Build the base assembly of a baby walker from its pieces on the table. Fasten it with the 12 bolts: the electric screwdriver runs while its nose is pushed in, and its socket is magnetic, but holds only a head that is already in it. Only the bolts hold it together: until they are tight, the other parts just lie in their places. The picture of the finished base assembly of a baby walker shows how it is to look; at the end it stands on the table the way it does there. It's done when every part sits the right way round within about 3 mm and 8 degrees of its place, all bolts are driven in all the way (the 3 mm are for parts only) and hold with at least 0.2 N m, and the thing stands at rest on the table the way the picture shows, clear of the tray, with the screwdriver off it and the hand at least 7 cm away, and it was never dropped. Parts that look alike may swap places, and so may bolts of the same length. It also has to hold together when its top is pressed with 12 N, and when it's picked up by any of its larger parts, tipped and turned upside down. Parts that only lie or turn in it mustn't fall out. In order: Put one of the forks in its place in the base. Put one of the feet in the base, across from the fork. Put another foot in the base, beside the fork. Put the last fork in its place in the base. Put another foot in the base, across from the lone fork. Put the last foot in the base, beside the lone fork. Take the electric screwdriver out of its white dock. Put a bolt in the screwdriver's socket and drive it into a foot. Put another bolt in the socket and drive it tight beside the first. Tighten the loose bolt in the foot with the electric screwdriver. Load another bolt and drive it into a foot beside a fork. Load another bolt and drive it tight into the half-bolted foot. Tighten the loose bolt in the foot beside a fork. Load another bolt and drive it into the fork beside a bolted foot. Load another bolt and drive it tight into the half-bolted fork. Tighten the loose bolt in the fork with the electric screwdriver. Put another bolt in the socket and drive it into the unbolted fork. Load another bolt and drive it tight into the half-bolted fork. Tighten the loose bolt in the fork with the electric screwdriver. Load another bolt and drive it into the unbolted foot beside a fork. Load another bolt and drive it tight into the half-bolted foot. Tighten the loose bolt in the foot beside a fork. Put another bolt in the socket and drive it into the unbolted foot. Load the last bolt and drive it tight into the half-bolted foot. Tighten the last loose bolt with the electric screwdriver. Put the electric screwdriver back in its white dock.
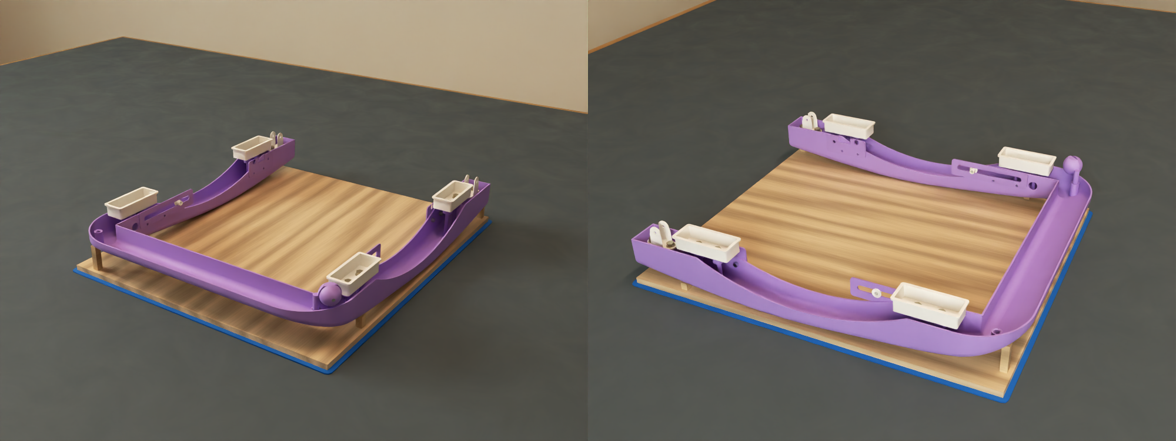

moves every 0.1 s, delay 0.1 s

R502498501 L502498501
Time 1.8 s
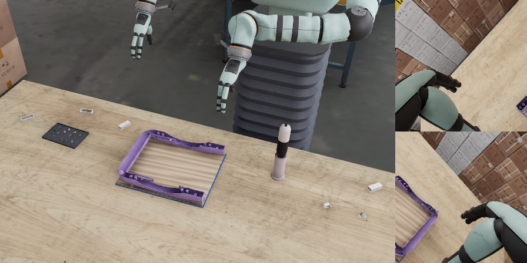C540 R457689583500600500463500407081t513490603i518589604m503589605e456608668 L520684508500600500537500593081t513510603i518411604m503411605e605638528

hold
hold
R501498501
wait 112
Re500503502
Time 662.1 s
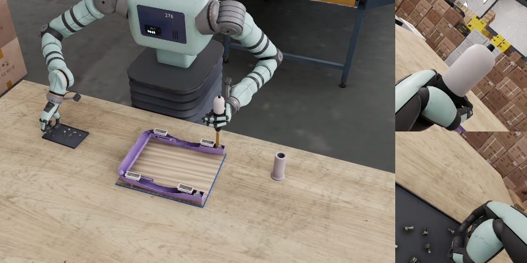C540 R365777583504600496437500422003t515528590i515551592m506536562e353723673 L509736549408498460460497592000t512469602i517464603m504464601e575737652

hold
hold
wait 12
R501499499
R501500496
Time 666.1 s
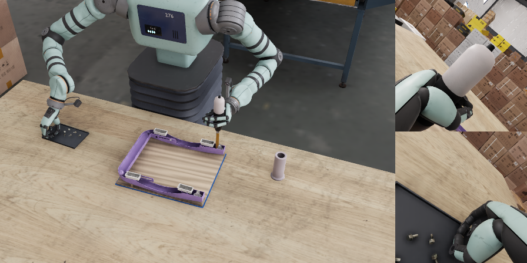C540 R366781579504600496437499422000t515533590i516545592m506536562e355725669 L509736549408498460460497592000t512469602i517464603m504464601e575737652

Rt500499500i500499500
Rt500502498i500498498m500500499
Ri500497498m500500497
Rt500503498
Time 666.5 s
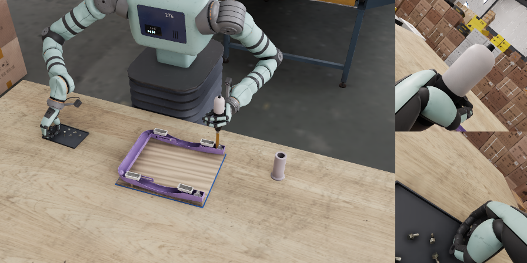C540 R365781579504600496437500422000t515533590i516544591m506536562e355725669 L509736549408498460460497592000t513469602i517464603m504464601e575737652

Rm500500497
Rm500500497
hold
Rm500500497
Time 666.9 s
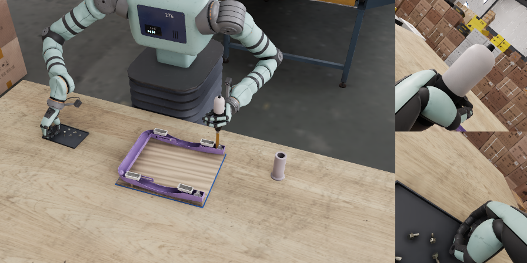C540 R366781579504600496437500422000t515533590i516544591m506537557e355725669 L509736549408498460460497592000t513469602i517464603m504464601e575737652

hold
Rm500501498
hold
R501499501
R501498501
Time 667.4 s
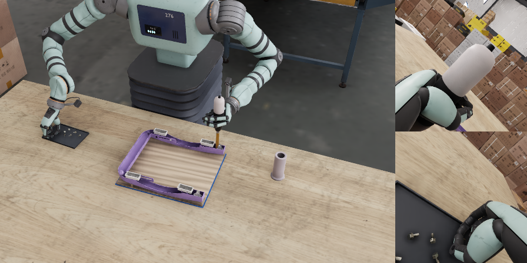C540 R366781579504600496437500422000t515533590i516544591m506537555e355725669 L509736549408498460460497592000t513469602i517464603m504464601e575737652

R501497500
R500496500i501497499
R500495501
R500494501
